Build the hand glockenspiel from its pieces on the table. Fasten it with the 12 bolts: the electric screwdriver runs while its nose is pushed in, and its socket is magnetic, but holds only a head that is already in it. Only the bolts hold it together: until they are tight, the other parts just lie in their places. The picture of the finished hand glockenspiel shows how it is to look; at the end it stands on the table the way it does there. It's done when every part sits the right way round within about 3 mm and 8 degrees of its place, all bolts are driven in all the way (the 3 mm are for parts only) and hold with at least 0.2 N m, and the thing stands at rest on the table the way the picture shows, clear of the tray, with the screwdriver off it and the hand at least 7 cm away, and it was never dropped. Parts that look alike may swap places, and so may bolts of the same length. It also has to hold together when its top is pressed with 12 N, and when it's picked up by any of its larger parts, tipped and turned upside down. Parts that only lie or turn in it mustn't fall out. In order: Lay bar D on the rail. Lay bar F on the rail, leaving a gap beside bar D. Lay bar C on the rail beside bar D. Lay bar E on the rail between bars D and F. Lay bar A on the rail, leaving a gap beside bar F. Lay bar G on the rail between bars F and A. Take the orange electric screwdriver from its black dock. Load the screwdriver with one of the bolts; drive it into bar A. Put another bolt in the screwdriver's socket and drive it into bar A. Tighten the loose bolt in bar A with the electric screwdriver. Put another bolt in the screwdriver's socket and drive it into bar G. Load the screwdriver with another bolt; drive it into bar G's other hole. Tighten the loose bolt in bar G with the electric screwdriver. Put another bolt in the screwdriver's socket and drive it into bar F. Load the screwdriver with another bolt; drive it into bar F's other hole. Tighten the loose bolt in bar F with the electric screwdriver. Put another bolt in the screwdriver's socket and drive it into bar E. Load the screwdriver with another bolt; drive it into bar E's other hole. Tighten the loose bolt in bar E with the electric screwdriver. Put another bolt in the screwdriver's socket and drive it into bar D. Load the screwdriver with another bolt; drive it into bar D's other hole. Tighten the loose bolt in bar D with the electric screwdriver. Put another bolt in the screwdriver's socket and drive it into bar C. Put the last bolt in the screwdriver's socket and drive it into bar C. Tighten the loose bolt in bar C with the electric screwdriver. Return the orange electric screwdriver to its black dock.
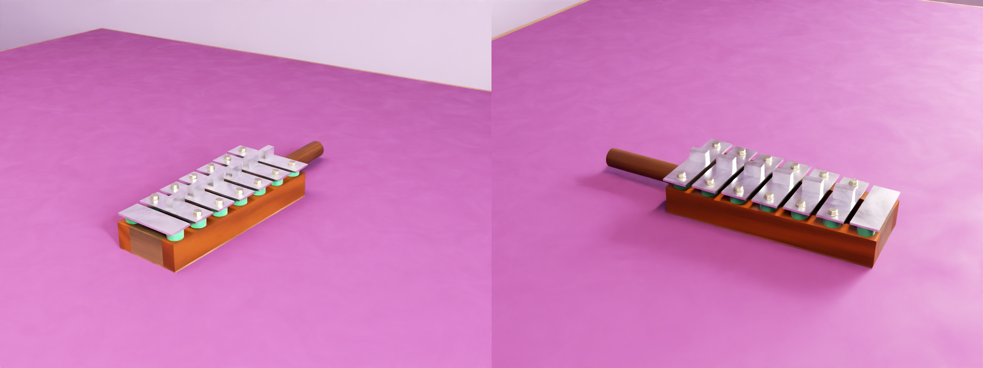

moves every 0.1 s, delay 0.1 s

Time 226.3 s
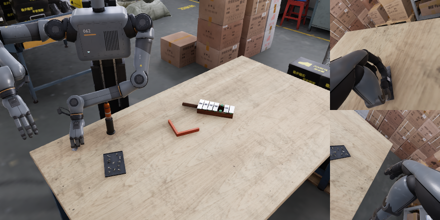C536 R357685470500600500564500423096t517487622i529606623m506607625r482607621e294626564 L386749509500600500484500599000t517465607i525445608m506456571r487460563e465689571

L500499500m500500497r500500497
L500498500i500503499m500500497r500500497
L500495500t501497499i500504499m500500497r500499498
L501492501
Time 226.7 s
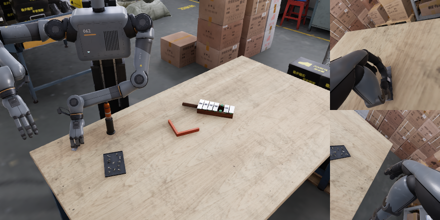C536 R357685470500600500564500423096t517487622i529606623m506607625r482607621e294626564 L386748509500600500484500599000t517465607i525445609m506456567r487459559e465689571

L500490501t501496499i500504498m500499498r500499499
L500489500r500499499
L500490500
L501491500
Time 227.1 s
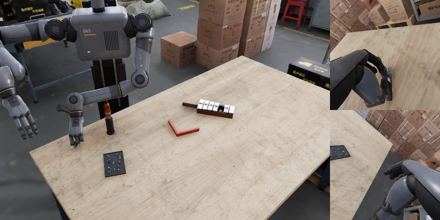C536 R357685470500600500564500423096t517487622i529606623m506607625r482607621e294626564 L386744509500600500484500599000t517465607i525446609m506455565r487458558e466689571

L501494500500500499500
hold
hold
hold
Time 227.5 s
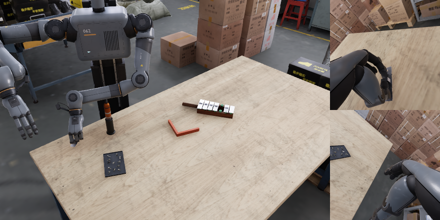C536 R357685470500600500564500423096t517487622i529606623m506607625r482607621e294626564 L387742509500600500484500599000t517465608i525446609m506455565r487458558e466688570

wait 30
Le502497494
Le507489482
L500500500e509480473
Le507475470
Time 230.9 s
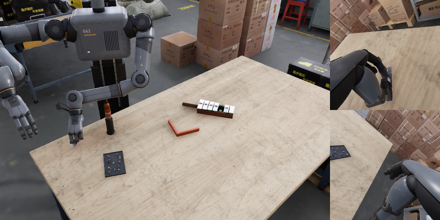C536 R357685470500600500564500423096t517487622i529606623m506607625r482607621e294626564 L386742509500600499484501599000t517465608i525446609m506455565r487458558e468684564

Le505472470
Le502470472
Le499468473
Le496466475
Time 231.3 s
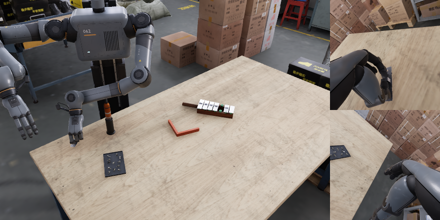C536 R357685470500600500564500423096t517487622i529606623m506607625r482607621e294626564 L386742509500600499484501599000t517465608i525446609m506455565r487458558e469671551

Le493465477
Le490464480
Le487463483
Le483462485
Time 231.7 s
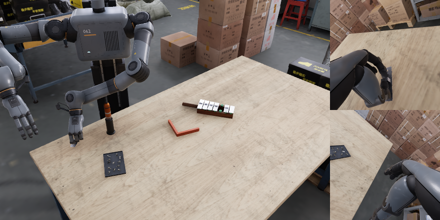C536 R357685470500600500564500423096t517487622i529606623m506607625r482607621e294626564 L386742509500600499484501599000t517464608i525446609m506455565r487458558e464655542

L501497500e484466489
L503492500501499500500
L508487499501496500500e505487495
L519484499500492500500
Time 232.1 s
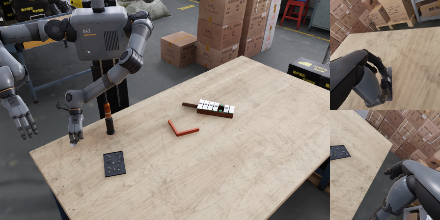C536 R357685470500600500564500423096t517487622i529606623m506607625r482607621e294626564 L387740509500600500483500598000t517464608i525446609m506455565r487458558e462645539

L530482499500488500500
L538480498500484500500e527487496
L542478498500481500500
L544477498500480499500
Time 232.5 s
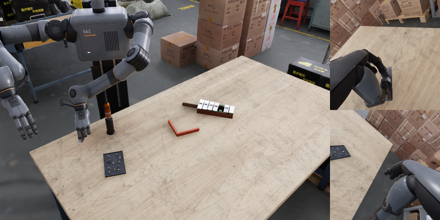C536 R357685470500600500564500423096t517487622i529606623m506607625r482607621e294626564 L401732508499600499463500593000t517464608i525446609m506455565r487458558e474640537

L545478499501480499500e532487501
L546479500501480499500
L547480502500480499500
L548482503500479500500e533489507
